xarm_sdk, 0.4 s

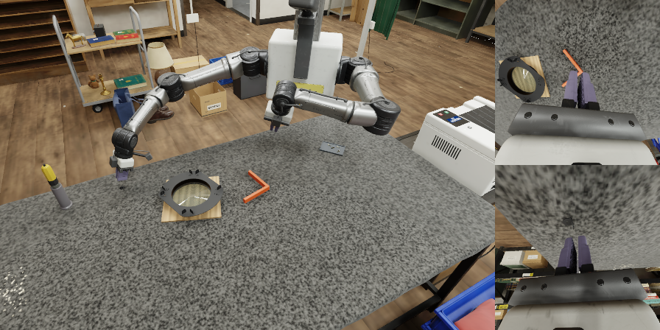R 584 -652 74, 24 -21 -95, 64 77 0, 8. L 390 -60 289, -32 -19 -93, -4 98 -19, 6. Base. Camera 1390 68 942, -74 -17 -65, -23 97 0
right.set_servo_cartesian([584.4, -651.8, 74.3, -179.7, 18.8, 140.0])
right.set_gripper_position(68)
left.set_servo_cartesian([389.6, -59.7, 288.6, -168.6, -18.6, 178.5])
left.set_gripper_position(55)
base.move(0.0, 0.0, 0.0)

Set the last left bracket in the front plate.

right.set_servo_cartesian([589.7, -667.5, 69.1, -180.2, 19.7, 138.3])
right.set_gripper_position(79)
left.set_servo_cartesian([389.5, -59.6, 288.7, -168.6, -18.6, 178.4])
left.set_gripper_position(73)
base.move(0.0, -0.1, 0.0)
